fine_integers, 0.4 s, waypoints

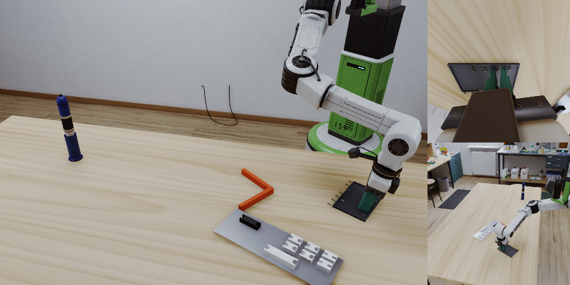R 680 461 23, 6 -17 -98, 94 34 0, 11. Base. Camera 1517 776 721, -56 -64 -53, -75 66 0
67990,46051,2312,17183,24492,-1549,1103,0,0,0

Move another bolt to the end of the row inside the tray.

68101,45617,4189,19801,22453,-1167,1502,-1,-1,0
